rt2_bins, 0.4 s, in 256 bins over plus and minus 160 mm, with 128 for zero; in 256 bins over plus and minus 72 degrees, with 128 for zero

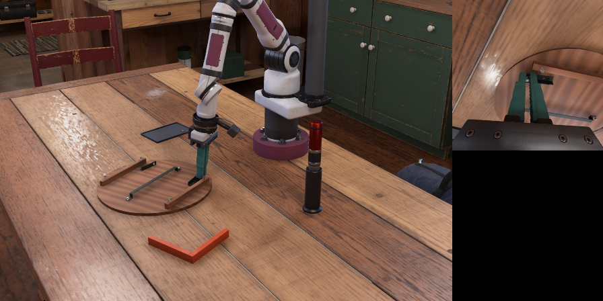R 310 65 789, 6 -12 -99, 85 53 -2, 6. Camera 964 1347 1509, -45 -79 -41, -86 50 -2

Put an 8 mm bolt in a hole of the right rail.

0 128 128 126 128 128 128 255
